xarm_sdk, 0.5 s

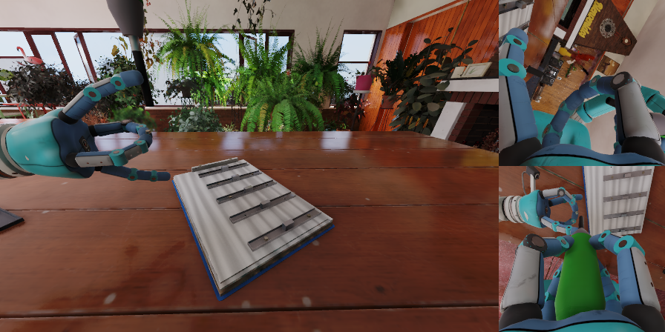R 426 -12 323, 1 0 -100, -70 -71 -1, 26, tips 0 -20 122, 20 0 122, 0 19 122, -20 0 122. L 430 -4 157, -1 -100 1, 97 0 25, 0, tips 0 5 110, 75 0 122, 0 -6 111, -75 0 122. Base. Head -24 25. Camera 163 -37 220, 83 -36 -42, -40 -92 0
right.set_servo_cartesian([425.7, -11.6, 323.2, -179.7, -0.6, -44.5])
right.set_gripper_position(174)
right.move_thumb(0.0, -20.2, 121.8)
right.move_index(20.0, 0.0, 122.0)
right.move_middle(0.0, 19.0, 122.3)
right.move_ring(-20.5, 0.0, 121.8)
left.set_servo_cartesian([430.1, -3.5, 156.9, 87.2, 75.6, -3.2])
left.set_gripper_position(0)
left.move_thumb(0.0, 5.2, 110.5)
left.move_index(75.4, 0.0, 121.7)
left.move_middle(0.0, -5.7, 110.6)
left.move_ring(-75.0, 0.0, 121.6)
base.move(0.0, 0.0, 0.0)
head.move(-23.8, 25.0)

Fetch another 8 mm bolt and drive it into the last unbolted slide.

right.set_servo_cartesian([425.9, -11.9, 324.8, -179.8, -0.5, -39.7])
right.set_gripper_position(74)
right.move_thumb(1.0, 9.8, 100.8)
right.move_index(-20.0, -1.0, 88.0)
right.move_middle(4.0, -20.0, 90.3)
right.move_ring(17.5, -1.0, 89.9)
left.set_servo_cartesian([430.6, -4.3, 175.0, 87.2, 75.5, -3.1])
left.move_thumb(0.0, -0.1, 106.2)
left.move_middle(0.0, 4.2, 102.7)
left.move_ring(-75.5, 0.0, 121.5)
head.move(-23.9, 25.0)
